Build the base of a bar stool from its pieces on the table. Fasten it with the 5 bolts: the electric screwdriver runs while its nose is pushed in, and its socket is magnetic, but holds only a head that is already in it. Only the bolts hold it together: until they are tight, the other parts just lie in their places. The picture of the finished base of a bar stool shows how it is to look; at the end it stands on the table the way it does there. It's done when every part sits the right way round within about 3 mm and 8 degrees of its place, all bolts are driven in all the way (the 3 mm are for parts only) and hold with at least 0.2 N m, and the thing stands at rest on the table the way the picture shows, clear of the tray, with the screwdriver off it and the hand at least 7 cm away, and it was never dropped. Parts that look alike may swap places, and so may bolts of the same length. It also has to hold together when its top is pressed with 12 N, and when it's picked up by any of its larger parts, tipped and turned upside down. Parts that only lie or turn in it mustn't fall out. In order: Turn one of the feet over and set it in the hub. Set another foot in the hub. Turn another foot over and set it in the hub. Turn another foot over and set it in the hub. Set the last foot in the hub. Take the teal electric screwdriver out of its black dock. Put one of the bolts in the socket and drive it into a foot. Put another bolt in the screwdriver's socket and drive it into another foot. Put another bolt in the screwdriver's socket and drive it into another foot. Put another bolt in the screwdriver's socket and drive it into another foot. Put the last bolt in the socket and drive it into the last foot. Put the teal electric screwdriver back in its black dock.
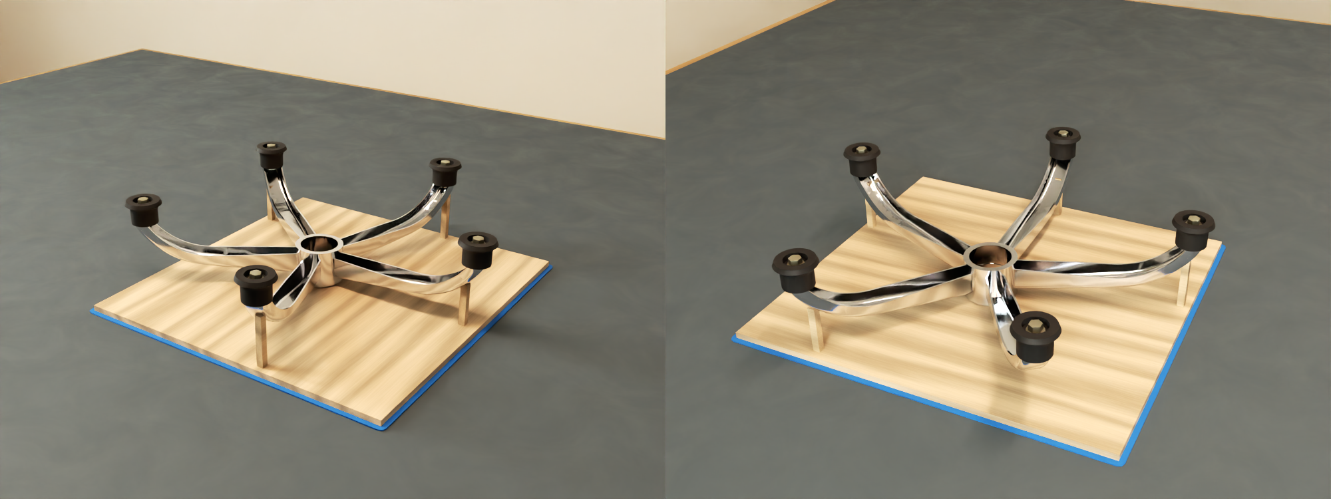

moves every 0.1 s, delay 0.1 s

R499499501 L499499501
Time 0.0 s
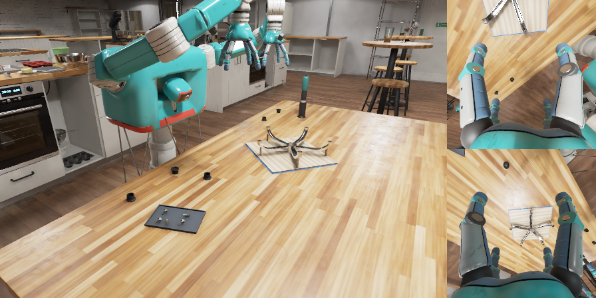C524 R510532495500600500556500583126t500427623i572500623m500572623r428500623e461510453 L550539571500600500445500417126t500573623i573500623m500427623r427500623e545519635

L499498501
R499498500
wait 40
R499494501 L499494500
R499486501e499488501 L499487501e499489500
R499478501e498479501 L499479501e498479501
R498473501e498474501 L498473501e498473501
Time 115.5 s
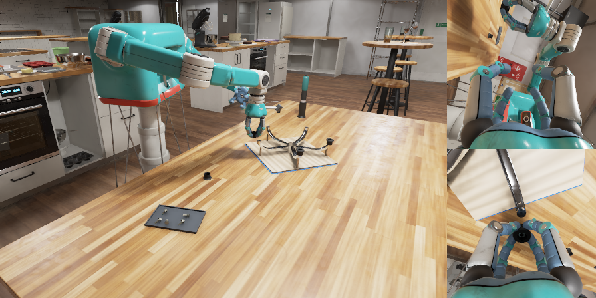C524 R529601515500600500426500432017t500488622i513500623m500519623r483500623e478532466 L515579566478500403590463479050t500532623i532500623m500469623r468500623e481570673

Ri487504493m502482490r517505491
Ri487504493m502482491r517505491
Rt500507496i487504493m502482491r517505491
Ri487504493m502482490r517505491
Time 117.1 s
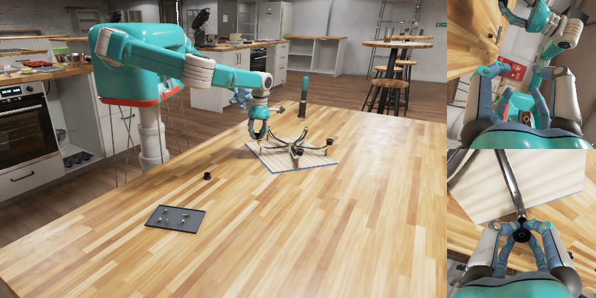C524 R532603515500600500426500432017t500488622i513500623m500519623r483500623e479533469 L515579566478500403590463479050t500532623i532500623m500469623r468500623e481570673

R504500500i487504493m502482491r517506491
R504501500i487504493m502482491r517506491
R503501500i487504493m502482490r517506491
R502502499i487504493m502482490r517506491
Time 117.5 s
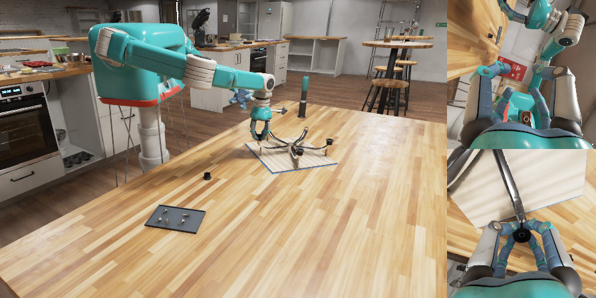C524 R534604515500600500426500432017t500488622i513500623m500519623r483500623e479534471 L515579566478500403590463479050t500532623i532500623m500469623r468500623e481570673

R501502499i487504493m502482491r517506491
R500503500i487504493m502482491r517506491
R500504500i487504493m502482491r517506491
R501504501i487504493m502482491r517506491
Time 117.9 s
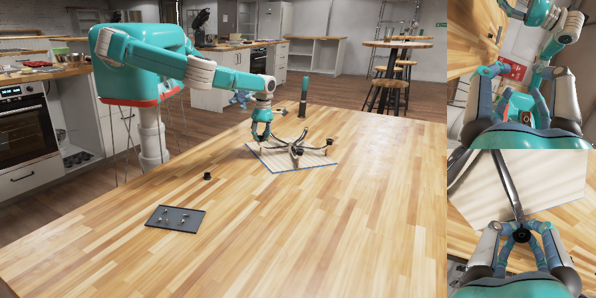C524 R535606515500600500426500432017t500488622i513500623m500519622r483500623e479535472 L515579566478500403590463479050t500532623i532500623m500469623r468500623e481570673

R501503501i487504493m502482490r517506491
R502503501i487504493m502482490r517506491
R502504501i487504493m502482490r517506491
R500499500500500500500i487504493m502481491r517506491 L500499500
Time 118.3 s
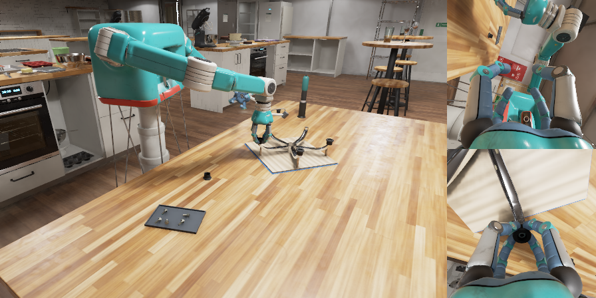C524 R535608515500600500426500432017t500488622i512500622m500519622r483500623e479536473 L515579566478500403590463479050t500532623i532500623m500469623r468500623e481570673

R501498500i487504493m502481491r517506491
Ri487504493m502481491r517506491
Ri487504494m502481491r517506491
Ri487504494m502481491r517506491
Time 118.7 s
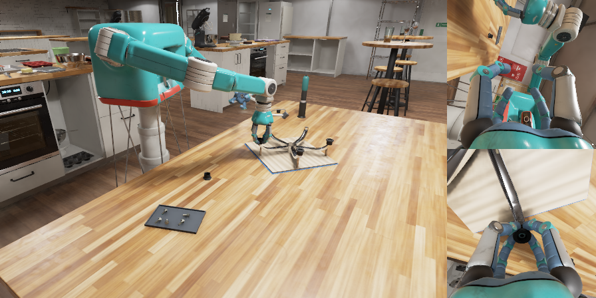C524 R535608515499600500426499432017t500489622i512500622m500519622r482500622e479536474 L515580566478500403590463479050t500532623i532500623m500469623r468500623e481571673

Ri487504493m502481490r517506491
Ri487504493m502481491r517506491
Ri487504493m502481491r517506491
Rt500503499i493503497m501489496r510503496
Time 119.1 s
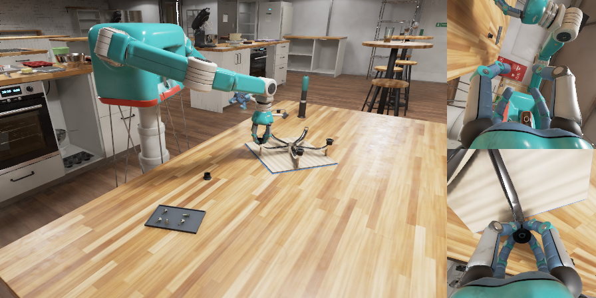C524 R535608515499600499427499432017t500489622i512500623m500519622r482500622e480536474 L515580566478500403590463479050t500532623i532500623m500469623r468500623e481571673

Rt500501500i499500500m500499500r501500500
Rt500499500i501500500m500501500r499500500
R501499501t500497500i503500500m500502500r498500500
Rt500496499i504500499m500503499r497500499
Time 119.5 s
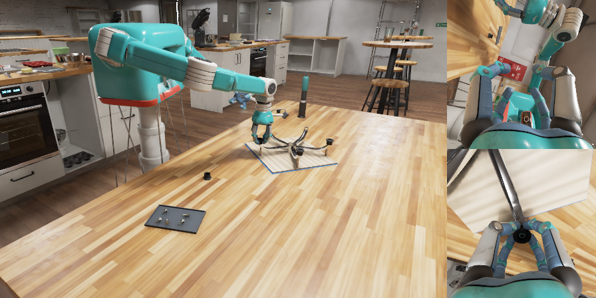C524 R536608515499600500426499432020t500488622i513500623m500521623r481500623e480536474 L515580566478500403590463479050t500532623i532500623m500469623r468500623e481571673

Rt500490500i510500500m500506500r493500500
Rt500483500i517500500m500515499r486500500
Rt500485501i515500501m500515500r490500501
Rm500508500
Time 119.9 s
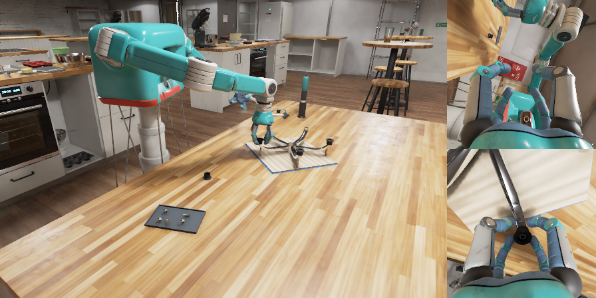C524 R536608515500600500426499432042t500475622i524500623m500530623r472500623e480536474 L515580566478500403590463479050t500532623i532500623m500469623r468500623e481571673

Rm500499500r498500500
R499496500
R499492500
R499490500
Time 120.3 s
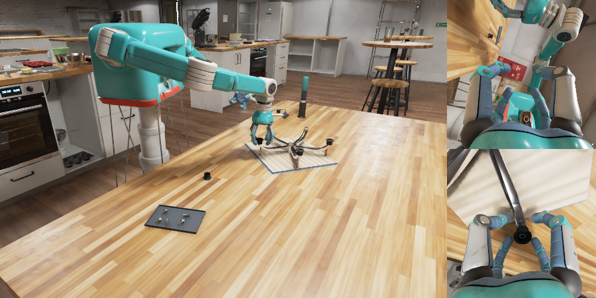C524 R536608515500600500426499432051t500469623i531500623m500533623r469500623e480536474 L515580566478500403590463479050t500532623i532500623m500469623r468500623e481571673

R498490500
R498491500
hold
hold
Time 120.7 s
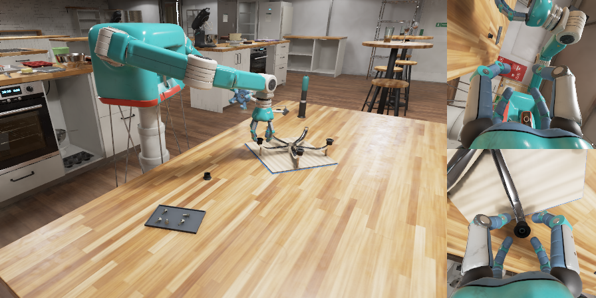C524 R536605515500600500426500432050t500469623i531500623m500532623r469500623e480534473 L515580566478500403590463479050t500532623i532500623m500469623r468500623e481571673

hold
hold
hold
hold
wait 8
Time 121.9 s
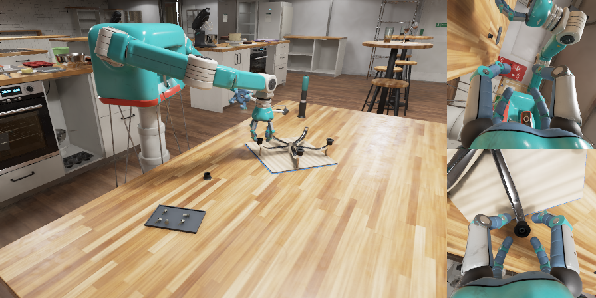C524 R536605515500600500426499432050t500469623i531500623m500532623r469500623e480534473 L515580566478500403590463479050t500532623i532500623m500469623r468500623e481571673

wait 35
R499497500
R500492501
R500487501
R500482500
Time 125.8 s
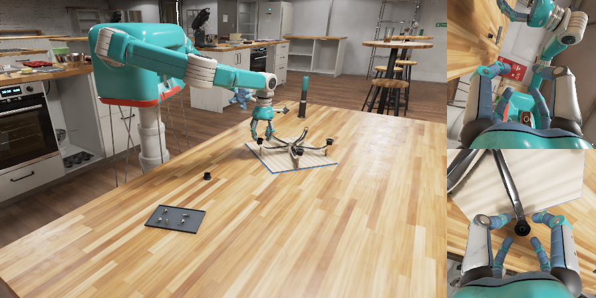C524 R536603515500600500426499432050t500469623i531500623m500532623r469500623e480534473 L515580565478500403590463479050t500532623i532500623m500469623r468500623e481571673

R499479500
R499480500
R499485500
R499492500
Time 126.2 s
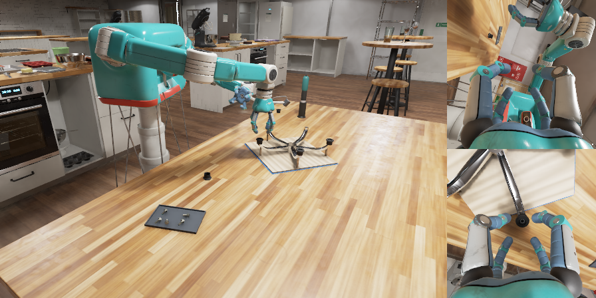C524 R536595515500600500426500432050t500469623i531500623m500532623r469500623e480529471 L515580566478500403590463479050t500532623i532500623m500469623r468500623e481571673

hold
R499498500
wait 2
B500500499
R498498497 L499498498500501500500 B503500490
R495498490500502500500 L499498492500502500500 B508500474
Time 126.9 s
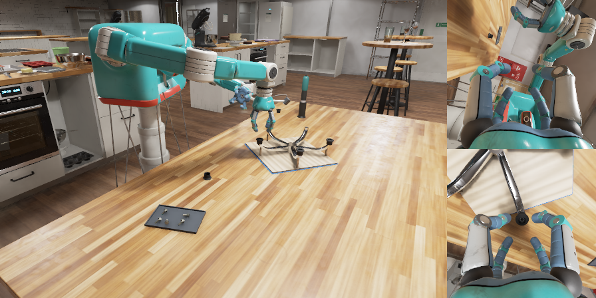C524 R536594515500600500426500432050t500469623i531500623m500532623r469500623e480529471 L515580565477500403590463479050t500532623i532500623m500469623r468500623e481571673

R491499479500505500500 L500499482500505500500 B512499458
R487500473500506500500 L499499476500506500500 B516498445
R486499475501506500500 L497498477500506500500 B519496439
R488499483501504500500 L496498484500504500500 B520494440
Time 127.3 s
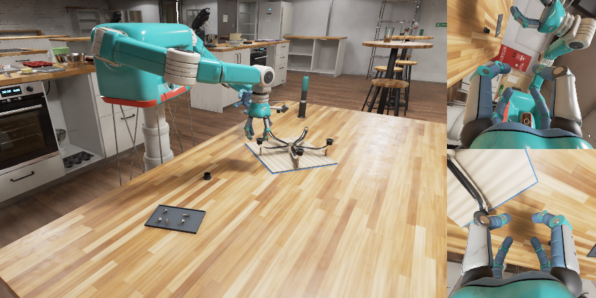C524 R527594488500600499413500450050t500469623i531500623m500532623r469500623e469528455 L519580542456499410584463460050t500532623i532500623m500469623r468500623e502571657

R493499492 L496499492 B519492448
R501498501499499500500 L498499501500499500500 B518489460
R509497508499496500500 L502499508500496500500 B515487475
R515498512500495500500 L505499513500494500500 B510485489
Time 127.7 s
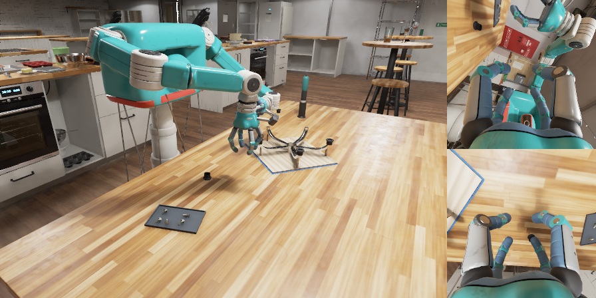C524 R516594463500600500405500470050t500469623i531500623m500532623r469500623e449528441 L519580518438499422573463443050t500532623i532500623m500469623r468500623e529571630

R516498516500494500500 L505498517500494500500 B504484503
R514497517500494500500 L503497517500495500500
R509497512 L502497512500496499500
R503498503 L500498503
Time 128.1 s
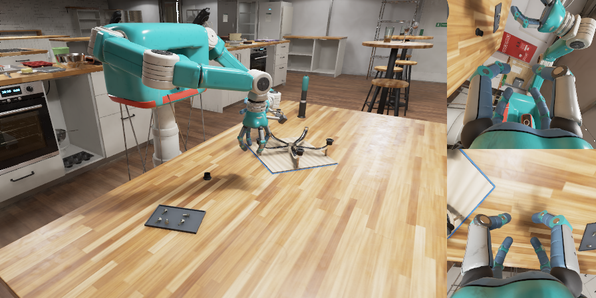C524 R524594468500600500407500462050t500469623i531500623m500532623r469500623e456528446 L523579523444499417577463448050t500532623i532500623m500469623r468500623e532571635

R499499498 L499499498500500500500
hold
R498499500 L499499500500501500500
hold
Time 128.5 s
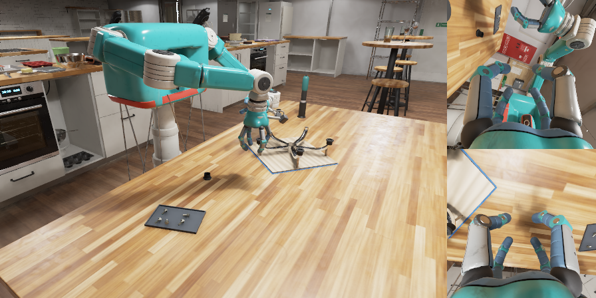C524 R524594468500600500407500462050t500469623i531500623m500532623r469500623e456528447 L523579523445500417577463449050t500532623i532500623m500469623r468500623e531571636

hold
hold
B500500500
hold
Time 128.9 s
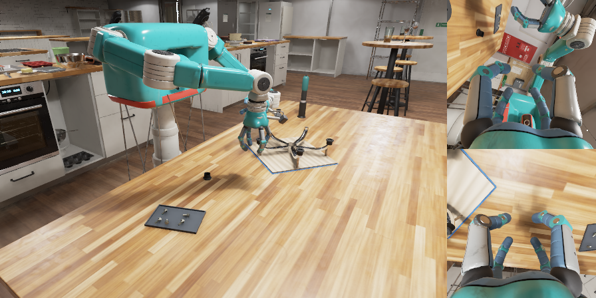C524 R524594468500600500407500462050t500469623i531500623m500532623r469500623e456528447 L523580523444500417577463448050t500532623i532500623m500469623r468500623e531571636

hold
hold
hold
hold
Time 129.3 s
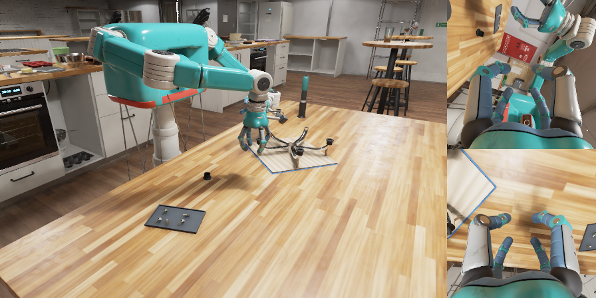C524 R524594468500600500407500462050t500469623i531500623m500532623r469500623e456528447 L523580523444500417577463448050t500532623i532500623m500469623r468500623e531571636

hold
hold
hold
hold
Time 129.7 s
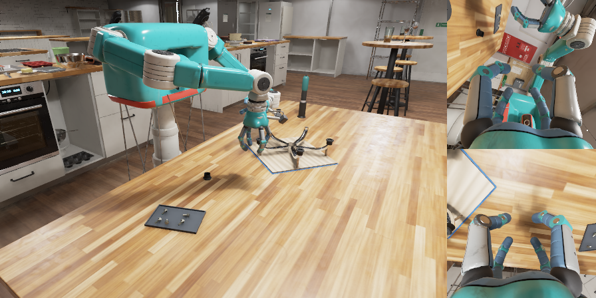C524 R524594468500600500407500462050t500469623i531500623m500532623r469500623e456528447 L523580523444500417577463448050t500532623i532500623m500469623r468500623e531571636

hold
hold
hold
R497494501
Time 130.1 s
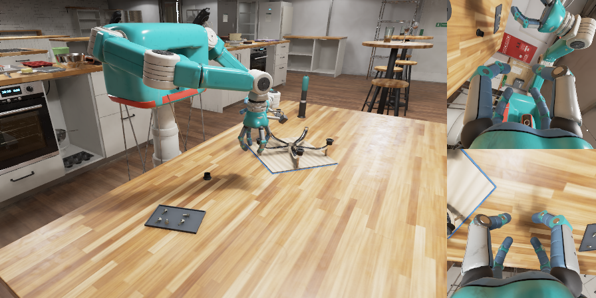C524 R524594468500600500407500462050t500469623i531500623m500532623r469500623e456528447 L523580523444500417577463448050t500532623i532500623m500469623r468500623e531571636

R494489501
R486485500
R476486501500501500500
R465493500
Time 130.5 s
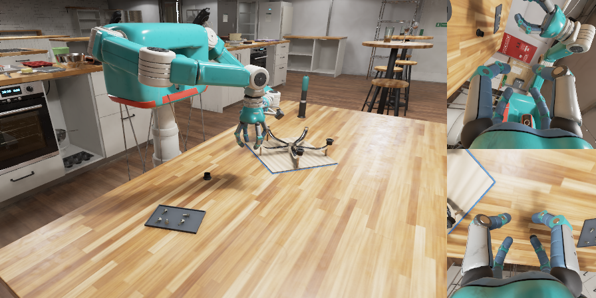C524 R520590468500600500407500463050t500469623i531500623m500532623r469500623e454526444 L523580523444500417577463448050t500532623i532500623m500469623r468500623e531571636

R456502500500501500500
R450512501500501500500
R449519503
R454524504500501501500
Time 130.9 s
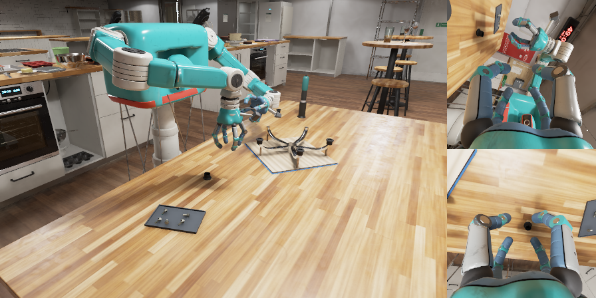C524 R500594468500600500407500464050t500469623i531500623m500532623r469500623e441526434 L523580523444500417577463448050t500532623i532500623m500469623r468500623e531571636

R462526505
R470525503500501500500
R478522502
R487517501
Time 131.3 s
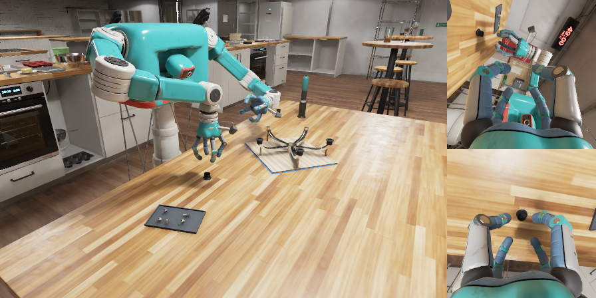C524 R485605470500600499406500466050t500469623i531500623m500532623r469500623e430531429 L523580523444500417577463448050t500532623i532500623m500469623r468500623e531571636

R494510500
R498504500
hold
hold
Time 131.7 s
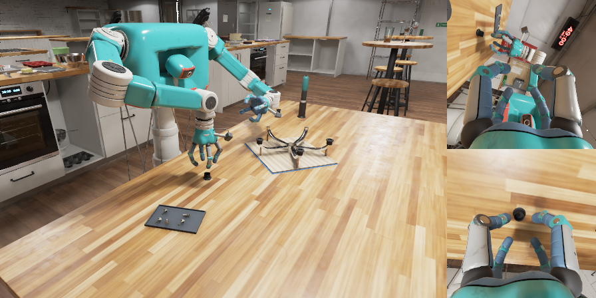C524 R482610470500600500406500465050t500469623i531500623m500532623r469500623e427534428 L523580523444500417577463448050t500532623i532500623m500469623r468500623e531571636

hold
hold
hold
hold
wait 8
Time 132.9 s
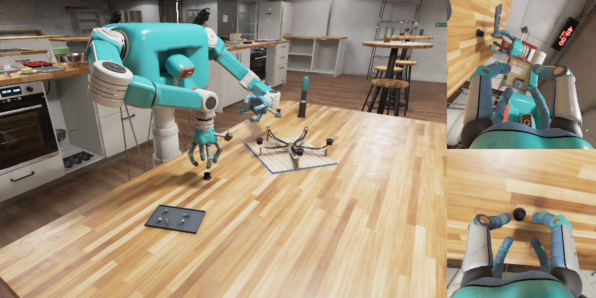C524 R482610470500600500406500465050t500469623i531500623m500532623r469500623e427534428 L523580523444500417577463448050t500532623i532500623m500469623r468500623e531571636

R501501501
R502506502
R503512502
R504517502
R502518501
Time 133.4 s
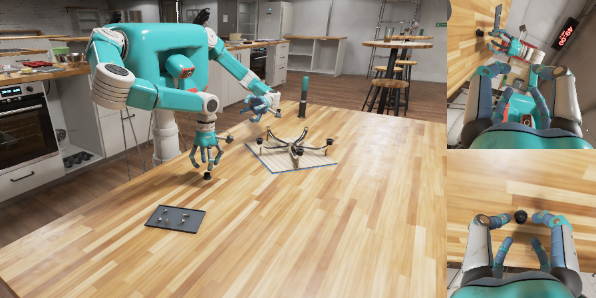C524 R484613470500600500406500465050t500469623i531500623m500532623r469500623e428537429 L523580523444500417577463448050t500532623i532500623m500469623r468500623e531571636

R500515500
R498511499
R498507500
hold
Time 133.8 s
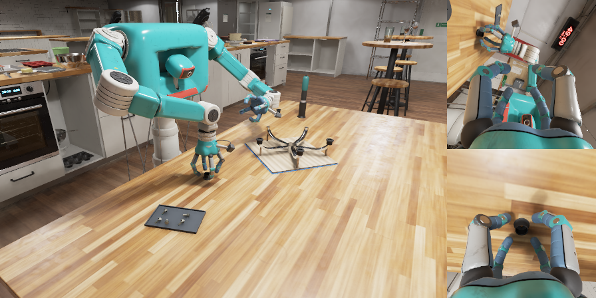C524 R484620470500600500406500465050t500469623i531500623m500532623r469500623e429541431 L523580523444500417577463448050t500532623i532500623m500469623r468500623e531571636

hold
hold
hold
hold
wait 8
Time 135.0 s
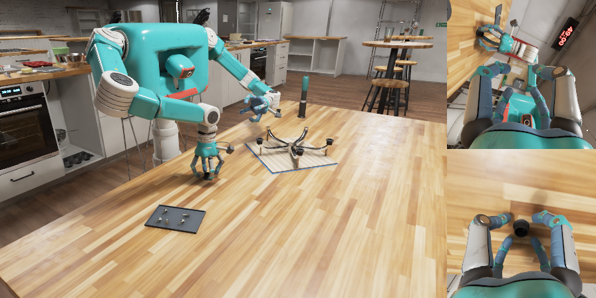C524 R484621470500600500406500465050t500469623i531500623m500532623r469500623e429542431 L523580523444500417577463448050t500532623i532500623m500469623r468500623e531571636

hold
hold
hold
hold
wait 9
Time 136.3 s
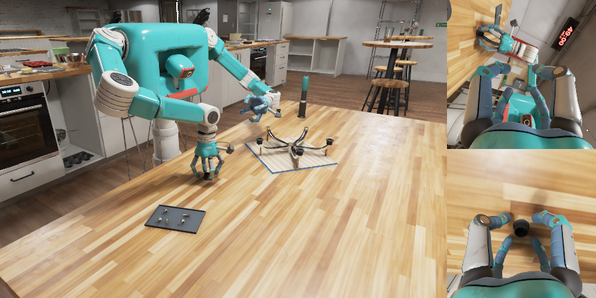C524 R484621470500600500406500465050t500469623i531500623m500532623r469500623e429542431 L523580523444500417577463448050t500532623i532500623m500469623r468500623e531571636

hold
hold
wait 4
Rt500504500i496500500m500497500r504500500
Rt500505500i495500500m500496500r505500500
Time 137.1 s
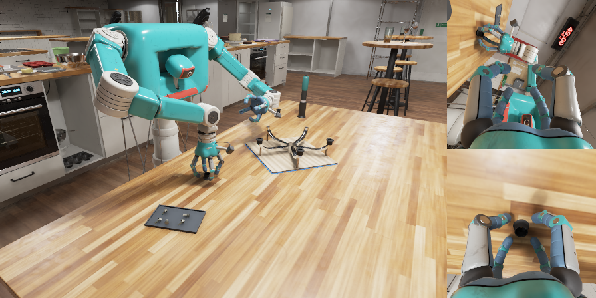C524 R484621470500600500406500465050t500469623i531500623m500532623r469500623e429542431 L523580523444500417577463448050t500532623i532500623m500469623r468500623e531571636

Ri495500500m500496500
Rt500505500i495500500m500496500r505500500
Rt500505500i495500500m500496500r505500500
Rt500505500i495500500m500496500r505500500
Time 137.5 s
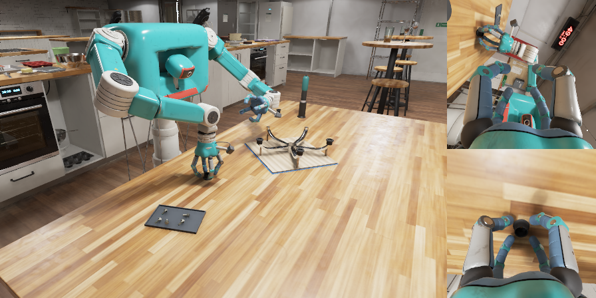C524 R484621470500600500406500465040t500475623i525500623m500528623r474500623e429542431 L523580523444500417577463448050t500532623i532500623m500469623r468500623e531571636

Rt500505500i495500500m500496500r505500500
Rt500505500i495500500m500496500r505500500
Rt500505500i495500500m500496500r505500500
Rt500505500i494500500m500496500r505500500
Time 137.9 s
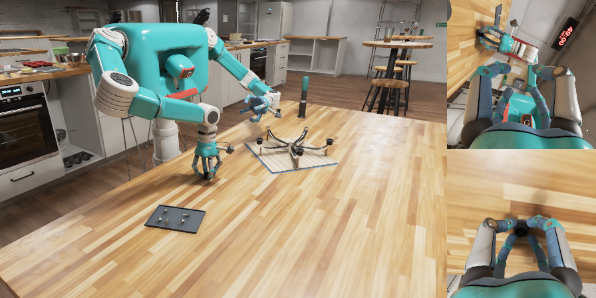C524 R484621470500600500406500465029t500481623i520500623m500523623r480500623e429542431 L523580523444500417577463448050t500532623i532500623m500469623r468500623e531571636

Rt500505500i494500500m500496500r505500500
Rt500505500i494500500m500496500r505500500
Rt500501500i499500499m500496500r501500500
R500495501t500499500m500496500
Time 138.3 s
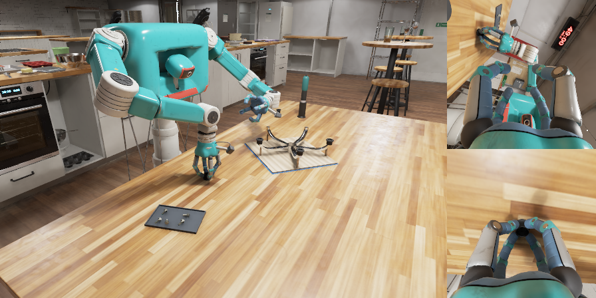C524 R484621470500600500406500465021t500486624i516500624m500520623r483500624e429542431 L523580523444500417577463448050t500532623i532500623m500469623r468500623e531571636

R501490502501500500500t500504498i493500497m500497498r506500497
R504481504504500497500t500509496i486500494m500491496r513500494
R506473507507499494500t500513494i481500491m500486493r518500491
R506469510512498489500t500512494m500485493r519500491
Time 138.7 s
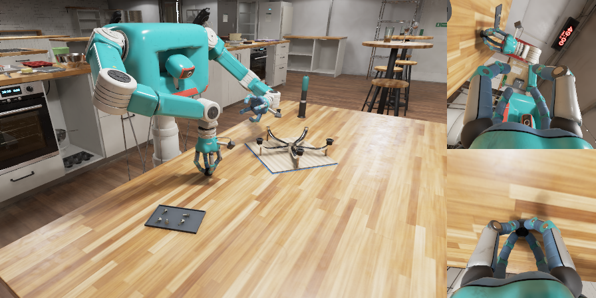C524 R485616472503600504406504465018t500487623i515500623m500518623r484500623e428540430 L523580523444500417577463448050t500532623i532500623m500469623r468500623e531571636

R506467514518497485500i482500491m500484492
R508470516522497483500
R511473517524497481500
R514476517525496479500r518500490e472508496
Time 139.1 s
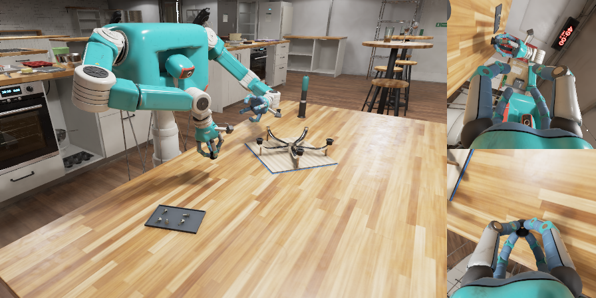C524 R490603479524592532412535467017t500487623i514500623m500518623r484500624e418537426 L523580523444500417577463448050t500532623i532500623m500469623r468500623e531571636

R515478517525496478500
R515478518525497478500
R514479519526496478500
R515480520525496478500
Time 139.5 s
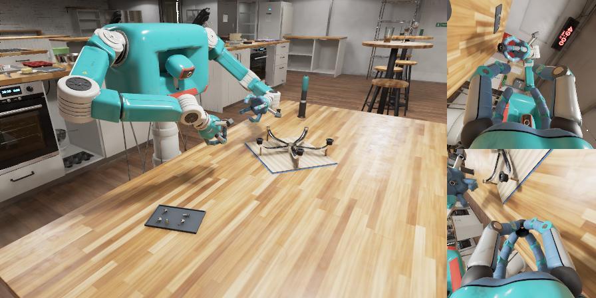C524 R497593487547561564431571483017t500487623i514500623m500518623r484500623e407543426 L523580523444500417577463448050t500532623i532500623m500469623r468500623e531571636

R516480521524497479500
R517481523523497481500 L499499500
R518483524521497482500 L498499499
R518486524516498486500 L496498495
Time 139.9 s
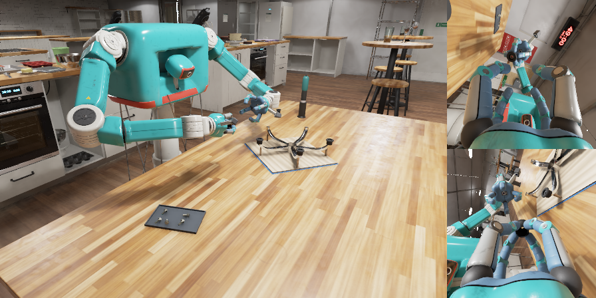C524 R505584497556519581456589510017t500488623i514500623m500518623r484500623e404565436 L523580522444500417577463448050t500532623i532500623m500469623r468500623e531571636

R516489523510498491500 L493498490
R511492518505499495500 L488497484
R507496512502500498500 L485496479
R502498506 L484496478
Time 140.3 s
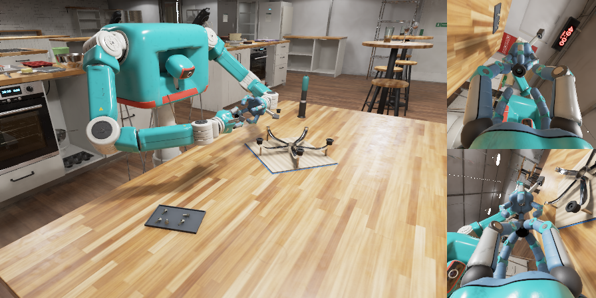C524 R511580505555500583467592522017t500488623i514500623m500518623r484500623e410577448 L519579517444500417577463448050t500532623i532500623m500469623r468500623e531572632

L486498480
L489499486
L493499491
L497498496
